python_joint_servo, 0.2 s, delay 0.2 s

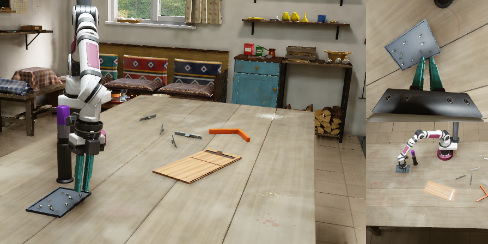R joints 58 52 82 -24 55 -31, 232 -417 799, -10 -6 -99, 56 82 -10, 11. Camera 752 -1339 1242, -26 93 -25, 96 28 4
arm.servo_j([1.004, 0.907, 1.425, -0.413, 0.964, -0.546])
arm.gripper.move(0.011)

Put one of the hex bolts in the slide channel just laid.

arm.servo_j([1.145, 0.901, 1.492, -0.152, 0.726, -0.356])
arm.gripper.move(0.023)
